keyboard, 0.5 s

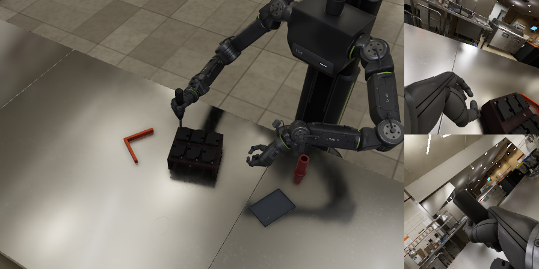R -78 1095 1028, 17 -6 -98, -98 -14 -17, 0, tips 29 53 86, 16 30 59, 5 29 59, -8 25 55, -18 25 53. L 159 1158 880, -74 53 42, 31 -29 91, 2, tips 14 -28 91, 15 -50 92, 6 -36 62, -8 -34 56, -18 -33 50. Base. Camera 1326, 0 76 65, 100 0 0

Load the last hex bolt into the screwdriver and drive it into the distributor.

R> r11 thumb -1 2 -2 little 0 1 -1 L> d9 f14 s16 k1 q5 l6
